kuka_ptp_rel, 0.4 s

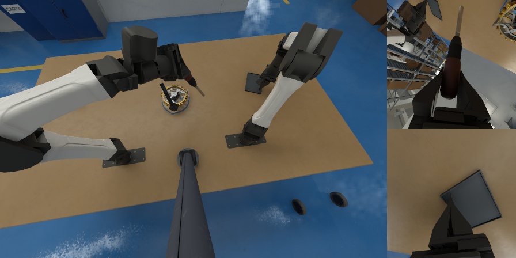R joints -33 23 99 57 90 15, 337 -466 22, 0 -1 -100, 74 67 0, 0. L joints 59 -18 114 18 102 33, 277 -34 257, 64 -66 -39, 50 75 -43, 34. Camera -103 -9 621, 38 -6 -92, -15 -99 0

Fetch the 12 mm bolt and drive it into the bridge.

R: PTP_REL {A1 0.00, A2 0.20, A3 -0.24, A4 0.18, A5 0.00, A6 -0.20}
L: GRIP(24.4)
